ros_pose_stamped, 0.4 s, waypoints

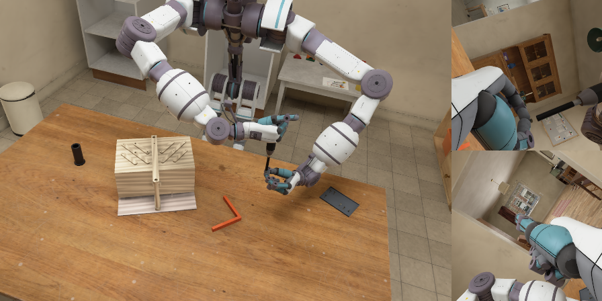R 555 351 448, -86 52 3, 52 86 1, 0, tips 84 118 98, 32 46 78, 7 44 70. L 624 315 226, 25 -92 30, -96 -27 -3, 0, tips 24 -50 133, 28 -65 136, 9 -55 82. Base. Camera 1587 381 1150, -74 -17 -65, -29 95 8
right_pose: {position: {x: 0.5551, y: 0.3507, z: 0.4484}, orientation: {x: -0.184, y: -0.671, z: -0.195, w: 0.691}}
right_gripper: {position: 0.0000}
right_thumb: {thumb_x: 0.0837, thumb_y: 0.1176, thumb_z: 0.0984}
right_index: {index_x: 0.0322, index_y: 0.0459, index_z: 0.0778}
right_middle: {middle_x: 0.0067, middle_y: 0.0438, middle_z: 0.0698}
left_pose: {position: {x: 0.6244, y: 0.3150, z: 0.2258}, orientation: {x: 0.463, y: -0.366, z: 0.647, w: 0.483}}
left_gripper: {position: 0.0000}
left_thumb: {thumb_x: 0.0239, thumb_y: -0.0498, thumb_z: 0.1332}
left_index: {index_x: 0.0277, index_y: -0.0647, index_z: 0.1361}
left_middle: {middle_x: 0.0089, middle_y: -0.0546, middle_z: 0.0815}
base: {forward: 0.0000, left: 0.0000, turn_left: 0.000}

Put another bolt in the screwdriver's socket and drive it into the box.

right_pose: {position: {x: 0.5506, y: 0.3451, z: 0.4484}, orientation: {x: -0.145, y: -0.685, z: -0.150, w: 0.698}}
right_thumb: {thumb_x: 0.0839, thumb_y: 0.1172, thumb_z: 0.0990}
right_index: {index_x: 0.0321, index_y: 0.0496, index_z: 0.0739}
right_middle: {middle_x: 0.0070, middle_y: 0.0490, middle_z: 0.0679}
left_pose: {position: {x: 0.6240, y: 0.3159, z: 0.2264}, orientation: {x: 0.463, y: -0.366, z: 0.647, w: 0.482}}
left_thumb: {thumb_x: 0.0249, thumb_y: -0.0521, thumb_z: 0.1322}
left_index: {index_x: 0.0283, index_y: -0.0611, index_z: 0.1340}
left_middle: {middle_x: 0.0088, middle_y: -0.0546, middle_z: 0.0816}
base: {forward: 0.0000, left: -0.0004, turn_left: 0.000}
